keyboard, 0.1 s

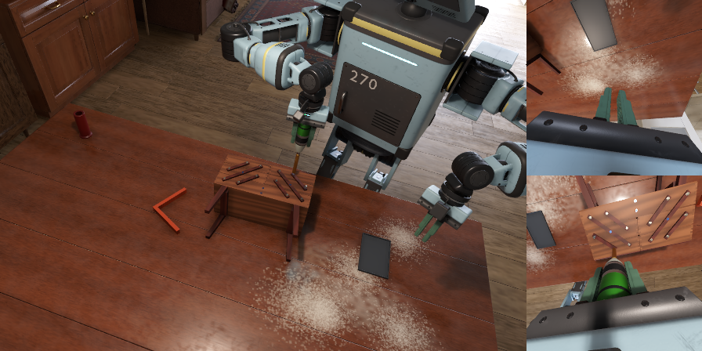R 184 725 841, -2 100 -6, -97 -1 24, 37. L 493 767 551, -25 94 -24, 68 -1 -73, 12. Base. Camera 1019, 7 73 69, 100 -9 0

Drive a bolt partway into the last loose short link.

R> e11 l1 x37
